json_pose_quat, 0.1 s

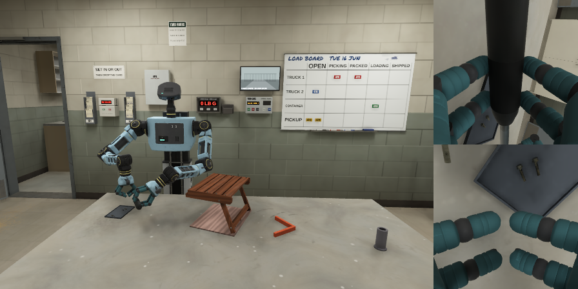R 451 -179 58, 0 1 -100, 53 -85 -1, 6, tips 19 -11 109, 19 11 109, -19 11 109, -19 -11 109. L 603 -58 98, 43 -71 -56, 23 -51 83, 22, tips 18 19 130, 19 -19 130, -19 -19 130, -19 19 130. Base. Camera 1825 425 625, -98 -6 -18, -6 100 0
{"right": {"position": [0.451, -0.179, 0.058], "rotation": [0.003, -0.962, -0.274, -0.002], "gripper": 0.006, "thumb": [0.019, -0.011, 0.109], "index": [0.019, 0.011, 0.109], "middle": [-0.019, 0.011, 0.109], "ring": [-0.019, -0.011, 0.109]}, "left": {"position": [0.603, -0.058, 0.098], "rotation": [0.448, 0.858, 0.208, 0.143], "gripper": 0.022, "thumb": [0.018, 0.019, 0.130], "index": [0.019, -0.019, 0.130], "middle": [-0.019, -0.019, 0.130], "ring": [-0.019, 0.019, 0.130]}, "base": [0.000, 0.000, 0.000]}

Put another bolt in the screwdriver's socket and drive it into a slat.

{"right": {"position": [0.465, -0.190, 0.047], "rotation": [0.002, -0.940, -0.342, 0.000], "gripper": 0.004, "thumb": [0.019, -0.010, 0.109], "index": [0.019, 0.010, 0.109], "middle": [-0.019, 0.010, 0.109], "ring": [-0.019, -0.010, 0.109]}, "left": {"position": [0.588, -0.016, 0.130], "rotation": [0.455, 0.856, 0.154, 0.193], "gripper": 0.008, "thumb": [0.018, -0.004, 0.120], "index": [0.020, 0.016, 0.108], "middle": [-0.018, 0.017, 0.109], "ring": [-0.018, -0.017, 0.108]}}
